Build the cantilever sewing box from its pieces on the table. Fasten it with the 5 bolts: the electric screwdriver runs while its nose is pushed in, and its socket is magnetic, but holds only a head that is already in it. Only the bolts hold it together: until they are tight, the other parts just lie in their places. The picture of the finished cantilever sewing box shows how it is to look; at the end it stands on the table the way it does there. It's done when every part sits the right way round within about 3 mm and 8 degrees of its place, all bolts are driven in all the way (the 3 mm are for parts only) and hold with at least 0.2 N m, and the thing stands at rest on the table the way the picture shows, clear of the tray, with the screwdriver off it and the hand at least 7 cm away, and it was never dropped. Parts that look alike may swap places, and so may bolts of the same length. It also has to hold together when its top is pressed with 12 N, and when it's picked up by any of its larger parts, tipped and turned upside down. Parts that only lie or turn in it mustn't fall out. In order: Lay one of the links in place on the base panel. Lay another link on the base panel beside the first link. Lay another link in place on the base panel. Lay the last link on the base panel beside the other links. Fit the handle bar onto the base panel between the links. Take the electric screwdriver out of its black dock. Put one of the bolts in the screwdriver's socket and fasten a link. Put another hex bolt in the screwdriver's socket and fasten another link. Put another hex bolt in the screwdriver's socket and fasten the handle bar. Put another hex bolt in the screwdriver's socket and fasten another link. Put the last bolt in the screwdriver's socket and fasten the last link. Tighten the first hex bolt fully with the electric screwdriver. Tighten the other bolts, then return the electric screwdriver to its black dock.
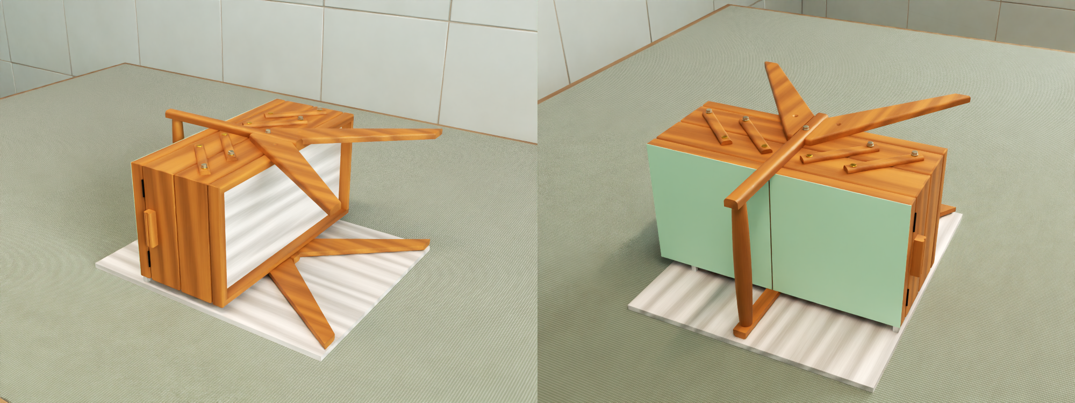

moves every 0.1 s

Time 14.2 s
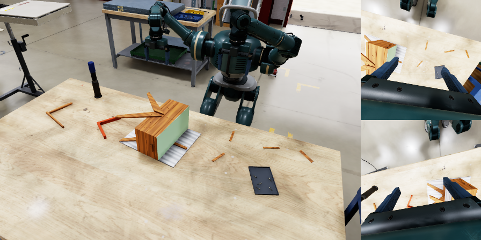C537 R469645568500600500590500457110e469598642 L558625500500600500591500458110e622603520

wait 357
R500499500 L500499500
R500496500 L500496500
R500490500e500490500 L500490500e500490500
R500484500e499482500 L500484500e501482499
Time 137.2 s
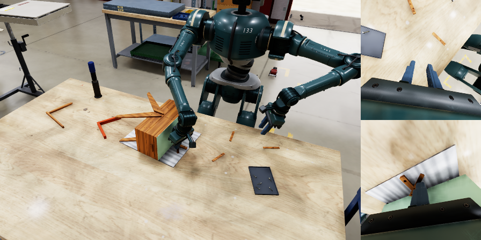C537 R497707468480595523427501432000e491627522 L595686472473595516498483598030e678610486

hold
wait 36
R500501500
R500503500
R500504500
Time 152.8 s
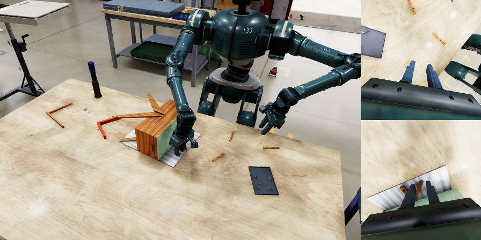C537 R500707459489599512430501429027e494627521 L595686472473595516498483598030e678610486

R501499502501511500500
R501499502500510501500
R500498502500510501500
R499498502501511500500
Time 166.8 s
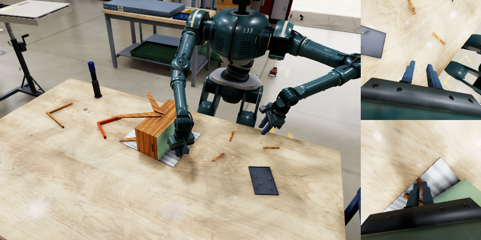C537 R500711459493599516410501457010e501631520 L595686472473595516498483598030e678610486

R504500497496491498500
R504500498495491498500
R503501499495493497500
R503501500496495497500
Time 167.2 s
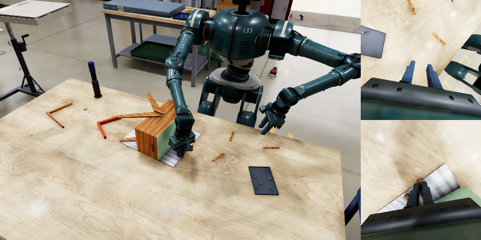C537 R502711458495600508416500446010e494630522 L595686472473595516498483598030e678610486

R501500500498497498500
R500500500
R500500500500500500500
hold
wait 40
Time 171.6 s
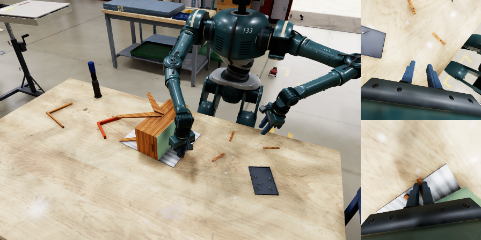C537 R502711458496600507417500445010e492629523 L595686472473595516498483598030e678610486

R500500500499500499500
R500501500497500498500
R500501500495500497500
R501501500495500497500
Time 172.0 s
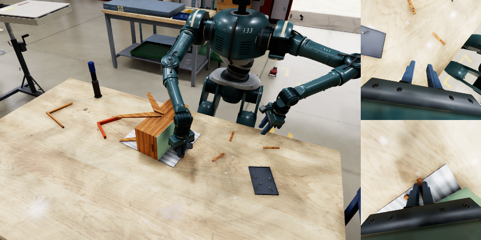C537 R502711458498600504417500445010e488629524 L595686472473595516498483598030e678610486

R501501500497500498514
R501500500499500499511
hold
hold
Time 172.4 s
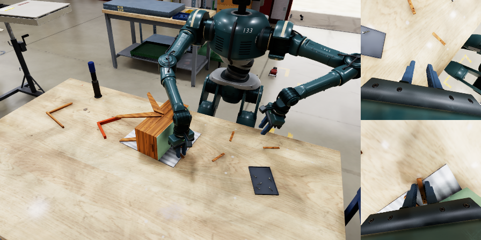C537 R503711458500600500417500445021e486629526 L595686472473595516498483598030e678610486

R499500501
R498499503
R498499503
R498500503
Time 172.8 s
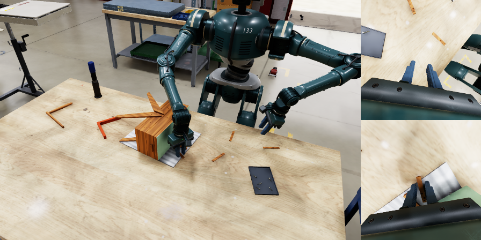C537 R502711459500600500417500445021e484629526 L595686472473595516498483598030e678610486

R498501502
hold
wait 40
R500501500
hold
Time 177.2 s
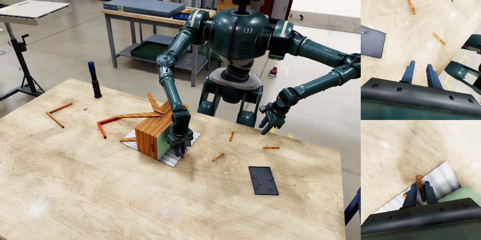C537 R501711460500600500417500445021e484629527 L595686472473595516498483598030e678610486

hold
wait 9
R500500500500500500478
hold
hold
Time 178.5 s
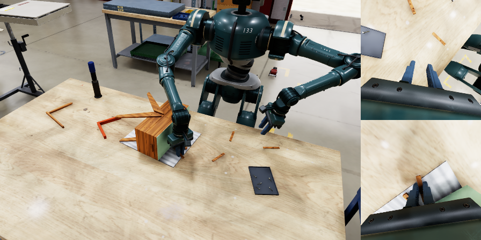C537 R502712460500600500417500445011e484629527 L595686472473595516498483598030e678610486

hold
R501498499 L499499500501500500494
R505490497 L496496500503498501500
R510479495500501499500 L492491501507495501500
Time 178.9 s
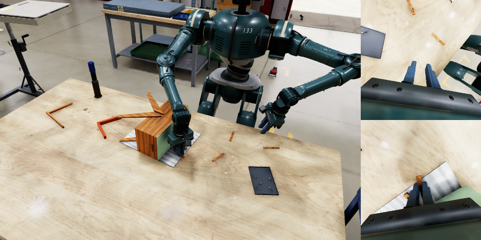C537 R502710459500600500417500445010e484628526 L595685472472594518497481598024e678610486

R514469496501503496500 L489486502511493501500
R515465498503505492500 L485482503513492502500
R512468502504508489500 L483479503515491503500
R510474506505510487500 L483479503515490503500
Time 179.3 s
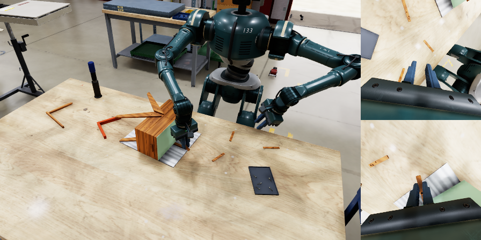C537 R508696458511599503413511452010e481623526 L588678474466589532486462591024e674610483

R509478508505510486500 L482479503515490503500
R509478508505510485500 L482479503516491503500
R508478508505511485500 L482479502516491503500
R508479507505510486500 L482479501515491502500
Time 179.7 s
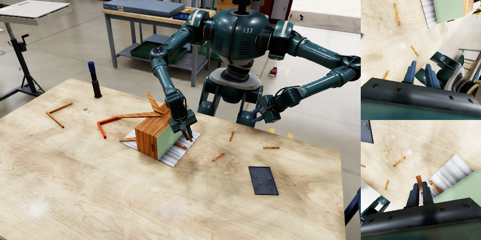C537 R512685462533594506411534468010e476622530 L581668475457577546476441577024e671610480

R508479507505510486500 L482479501515490502500
R508478506505510486500 L482479502515490503500
R508477506505510486500 L482478502515491503500
R508477506505511486500 L482478501515491503500
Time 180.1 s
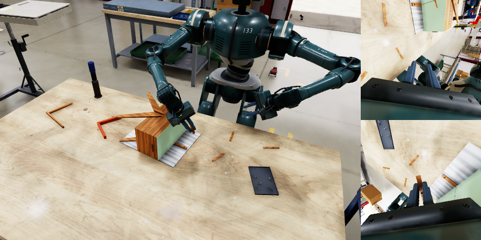C537 R516675464553584506417554485010e471622534 L573659476447564555468424557024e668610478

R507477505505511486500 L482478501515490503500
R507477505505510485500 L482479501515490503500e496499497
R508477505505510485500 L482480501515491503500
R508476504505510486500 L482479499516491502500
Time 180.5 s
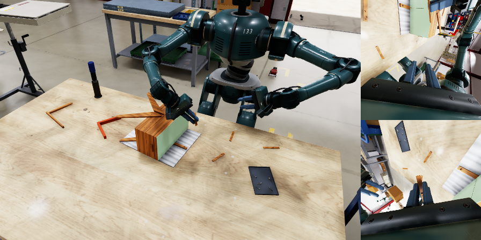C537 R519665467571570502430571502010e466625539 L564649476436548560465412533024e666611476

R508476505505510486500 L482478499516490502500
R508478506505510486500 L483478499515490503500
R507477505505510486500 L483478499515490503500
R507476503505510486500 L483478498515490503500
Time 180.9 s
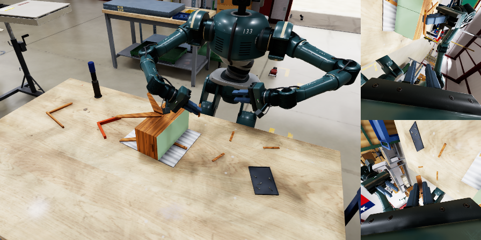C537 R522655469584554495448583518010e461627545 L557639476425531559466406506024e664612476

R507475503505510486500 L483478499515491503500
R507474503505511485500 L483479500515491503500
R505475504505511485500 L482479500515490503500
R504476504505510486500 L482480499515490503500
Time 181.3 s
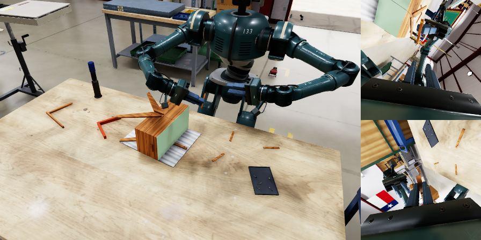C537 R525643470592535483471590532010e457630552 L549630476416515553471407479024e663613475

R505476504505510486500 L483480499515491502500
R506476504504510486500 L485481499513492502500
R505476504504510486500 L489486498510493502500
R505476504505510486500 L493491498507495501500
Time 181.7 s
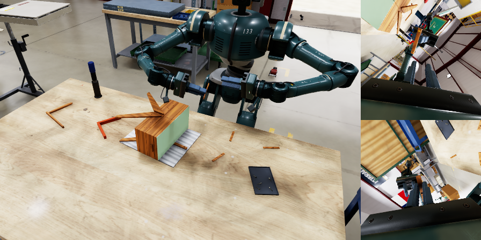C537 R527633472594517471496591541010e454632559 L542622475410502543477412458024e662614475

R505476504505510486500 L497495499
R504478504504509488500
R503484503503507491500
R502489502502504494500
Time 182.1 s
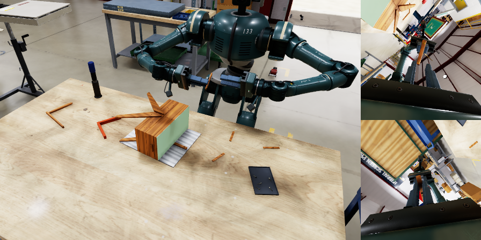C537 R529623474591503459518587546010e453634565 L541620475409501542479413455024e662614475

R500495501501502497500
hold
hold
hold
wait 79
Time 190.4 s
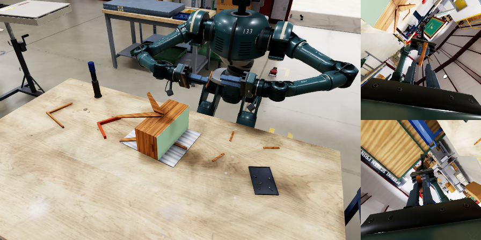C537 R529622474590501457521586546010e452634566 L541620475409501542479413455024e662614475

B500496500
B500488500
R499500500 B500480500
B500475500
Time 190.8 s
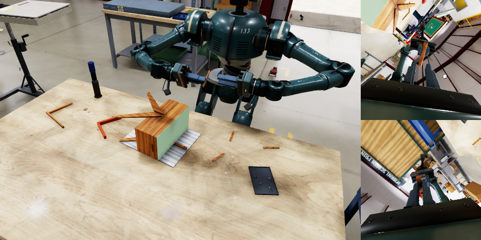C537 R525622476590501457521586546010e448634568 L537620477409501542479413455024e658614477

B501472500
B501471500
B500474500
B500480500
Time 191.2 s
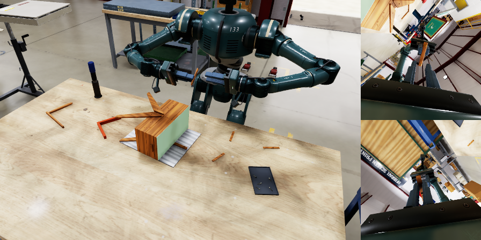C537 R513622481590501457521586546010e437634573 L525620482409501542478413455024e647614482

B500488500
hold
hold
hold
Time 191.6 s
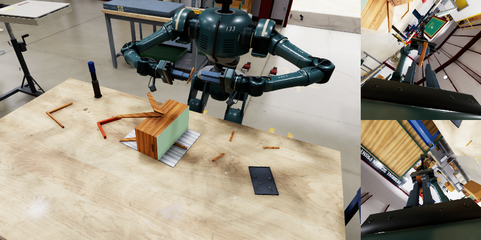C537 R510622482590501457521586546010e434634574 L523620483409501542479413455024e644614483

hold
hold
hold
hold
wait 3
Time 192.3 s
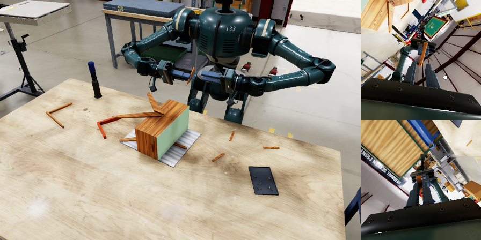C537 R511622482590501457521586546010e434634574 L523620483409501542479413455024e644614483

hold
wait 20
L496499502
L488498505
L482498508
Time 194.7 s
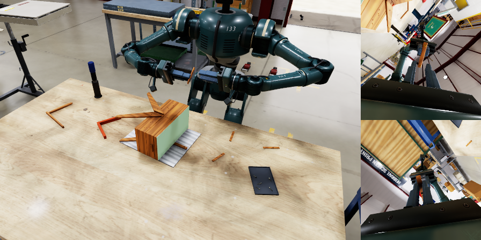C537 R511622482590501457521586546010e434634574 L520620485409501542479413455024e642615482

L479498510
L481498509
L487499506
L494501503
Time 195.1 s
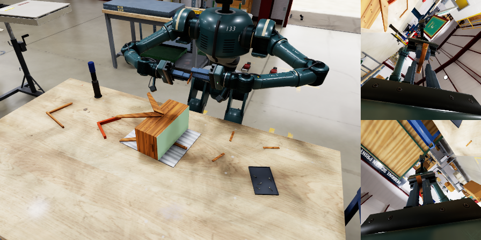C537 R511622482590501457521586546010e434634574 L513619488409501542478413455024e636615479

L498501501
hold
L500500500500500500476
hold
hold
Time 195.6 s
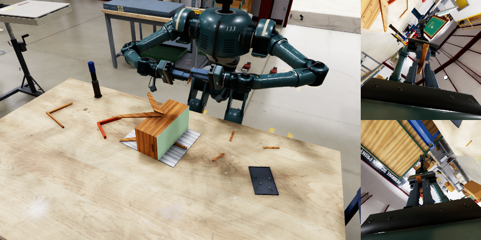C537 R511622482590501457521586546010e434634574 L512619488409501542479413455015e636615479

hold
hold
hold
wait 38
R500500500500500500516
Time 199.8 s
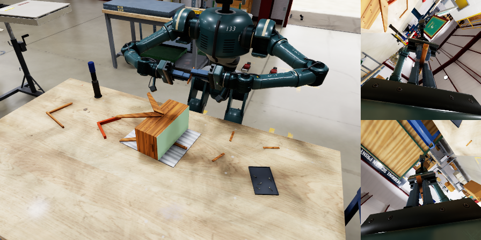C537 R511622482590501457521586546011e434634574 L512619488409501542479413455010e636615479

hold
hold
hold
hold
R493500504 L505500498499499499500
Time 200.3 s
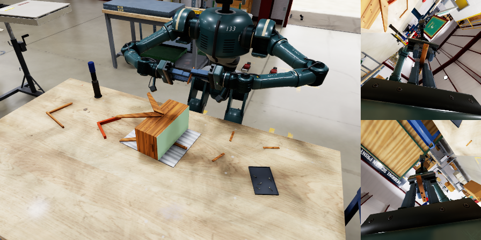C537 R511622482590501457521586546026e434634574 L512619488409501542479413455010e636615479

R483500508 L512501495498499498500
R470499514 L508502499497500493500
R458500518 L496503506496500487500
R453500521 L488505511494499484500
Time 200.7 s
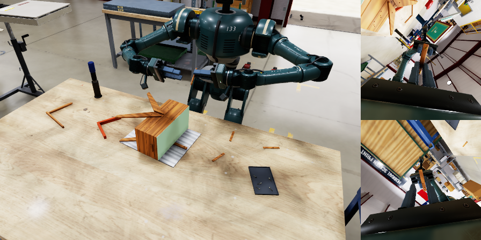C537 R498622488590501457521586546026e431633583 L515620488409513541470414459010e638608479

R453499523 L488507511493499483500
R456498523 L489508510493499482500
R457499521 L489508510493499482500
R465499516 L488509510493498483500
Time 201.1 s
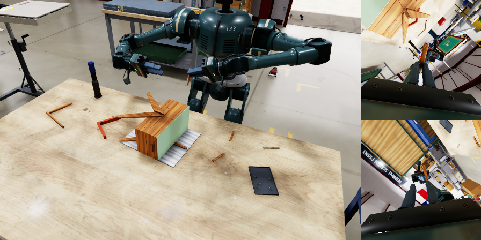C537 R478622497590501457521586546026e428629596 L509624493416540536448421467010e629589478

R476499511 L489510510493498483500
R488499505 L490512510493499482500
R496500502 L490514509493499482500
L490517509493499483500
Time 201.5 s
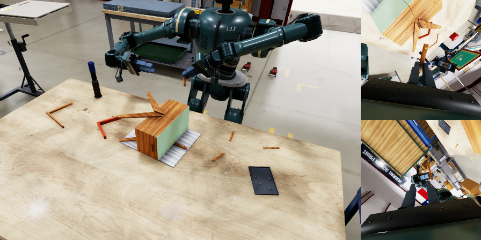C537 R471621501590501457521586546026e428628598 L505629497429564529429435473010e614569483

L491518508493499483500
L491520508493498483500
L491521509493498483500
L491523510494499483500
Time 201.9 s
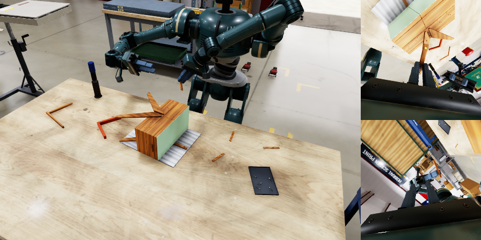C537 R471621501590501457521586546026e428628598 L501638501448583520415452477010e595556492

L491525511494499483500
L490527511493499483500
L490528511493499483500
L491529511493499483500
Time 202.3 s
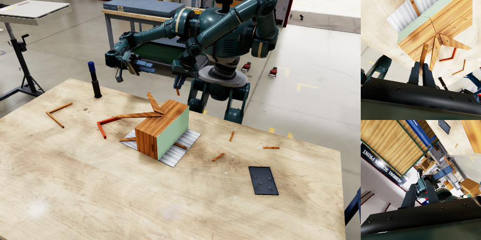C537 R471621501590501457521586546026e428628598 L496650505472595511406474479010e573554503

L492530510493499483500e456516519
L492532509494499484500e462526510
L492533507495499485500e465532505
L494530505496499490500e476529500
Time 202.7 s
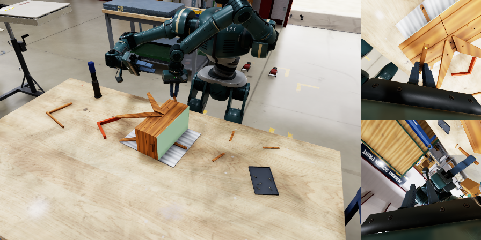C537 R471622501590501457521586546026e428628598 L493664509497600502402497479010e555564509

L497523503e488521494
R500500500 L500514501499500499500
hold
hold
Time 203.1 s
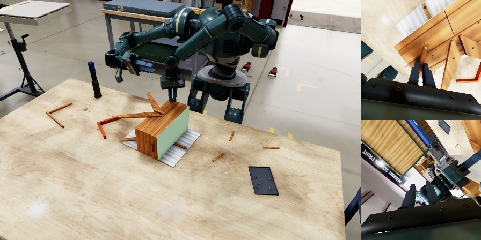C537 R471621501590501457521586546026e428628598 L492670510501600499402500479010e552570508

L501500500
hold
hold
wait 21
L500501499
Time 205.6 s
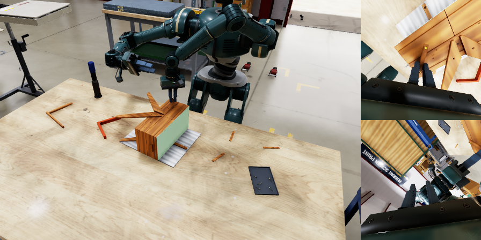C537 R471622501590501457521586546026e428628598 L492670510501600499402500479010e552570508

L501505498501500501500e503506491
L502508497
L503508497501500501500e504508490
R500500500 L502506499501501500500
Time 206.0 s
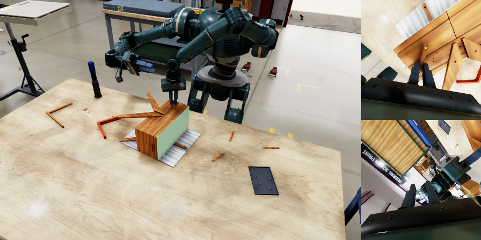C537 R471622501590501457521586546026e428628598 L493673509499600500402499479010e553573504

L501504500e502506493
L500502500
L500502500e502505494
L500502500
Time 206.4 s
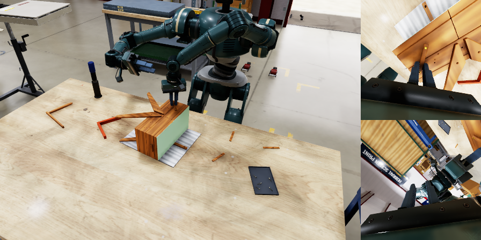C537 R471621501590501457521586546026e428628598 L493675509500600501402500479010e554575502

L501502500e503506495
L500502499
L500503499e502506494
L500504499
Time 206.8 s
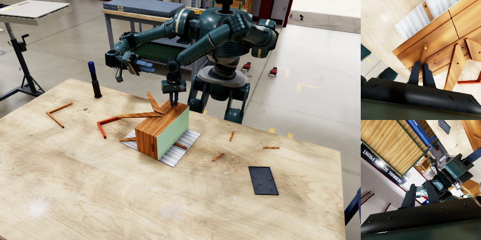C537 R471621501590501457521586546026e428628598 L493675509500600501402500479010e555577499

hold
hold
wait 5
L499503500
L499503500500499500500
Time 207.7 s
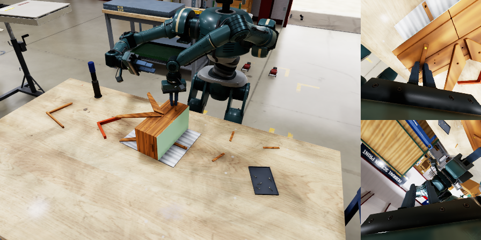C537 R471621501590501457521586546026e428628598 L493675509500600501402500479010e555578499

hold
L500503501
hold
L500503502
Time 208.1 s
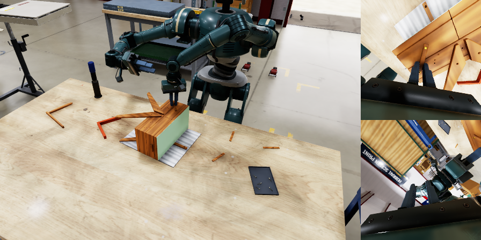C537 R471621500590501457521586546026e428628598 L493675509499600500402499478010e555577499

hold
L499503502
hold
L498504502
hold
L499503501
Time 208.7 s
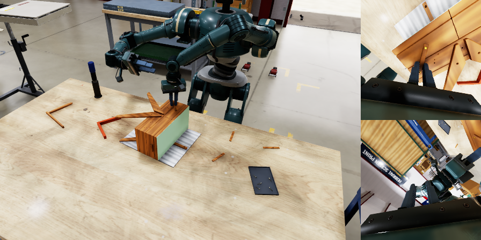C537 R471621501590501457521586546026e428628598 L493675509500600501402500478010e555577500

L499503500
hold
L500503501
hold
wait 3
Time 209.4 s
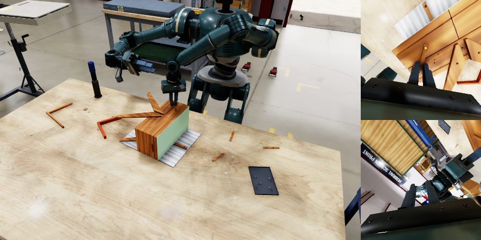C537 R471621501590501457521586546026e428628598 L493675509499600501402499478010e555577499

Le501507496
hold
L500503501501500500514
L500503501500500500508
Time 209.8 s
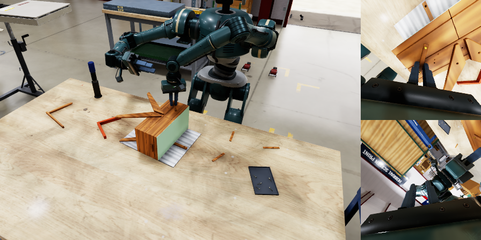C537 R471621501590501457521586546026e428628598 L493675509499600501402500478015e556579498

hold
hold
hold
L500494500e503500496
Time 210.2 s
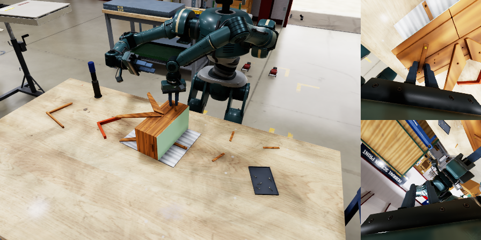C537 R471621501590501457521586546026e428628598 L493675509499600500402499478018e555579499

L500485500e507500492
L500481500e509500492
L501483501e509501493
L500489500
